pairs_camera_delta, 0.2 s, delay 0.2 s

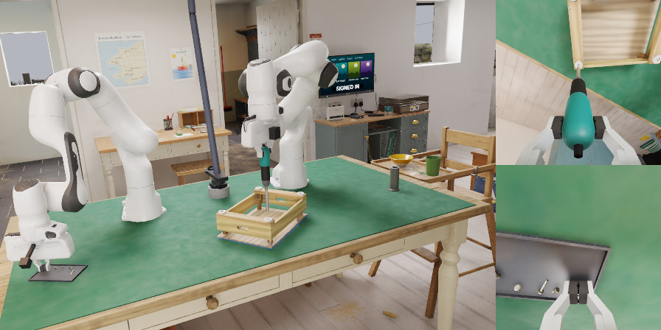R -653 328 1322, 6 96 27, -100 6 0, 2. L 54 -43 1322, 7 96 27, 57 -26 78, 35. Camera 650, -6 -96 -27

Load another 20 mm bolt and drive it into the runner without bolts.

R: position x=-1 y=-16 z=-5 rotation rx=+0.1 ry=+0.0 rz=+0.0 grip=-2 | L: position x=+0 y=+0 z=+0 grip=-10
